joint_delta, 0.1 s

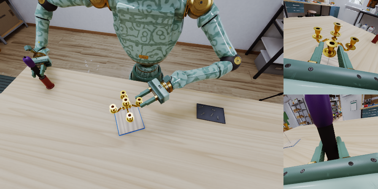R joints 28 86 -75 74 -106 -82 52, 433 -538 126, 87 49 0, 49 -87 1, 29. L joints 43 48 -62 119 8 -19 -129, 506 56 163, 64 -75 -18, -76 -65 -3, 36. Torso joints 282. Base. Camera 827 130 690, -56 -12 -82, -21 98 0

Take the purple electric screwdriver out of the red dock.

R500499500498500500500472 L502500499500501500500500 B500500500
